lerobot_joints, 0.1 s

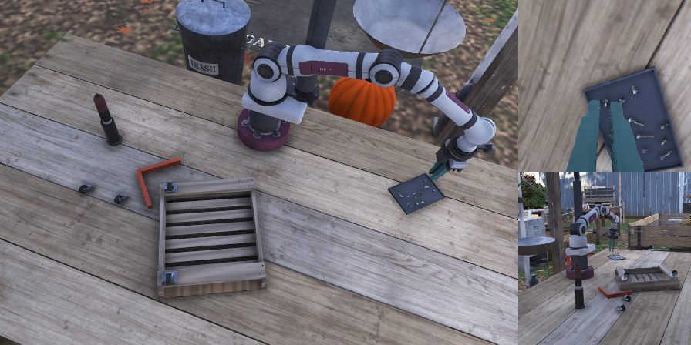R joints -87 66 49 -15 81 131, 0 543 54, -13 -4 -99, 94 33 -13, 10. Camera 806 200 986, -54 -13 -83, -33 94 7
{"j1.pos": -86.7, "j2.pos": 66.0, "j3.pos": 48.7, "j4.pos": -15.4, "j5.pos": 80.7, "j6.pos": 131.3, "grip.pos": 12}

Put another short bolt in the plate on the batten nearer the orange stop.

{"j1.pos": -86.7, "j2.pos": 66.5, "j3.pos": 48.7, "j4.pos": -15.1, "j5.pos": 80.1, "j6.pos": 131.5, "grip.pos": 12}
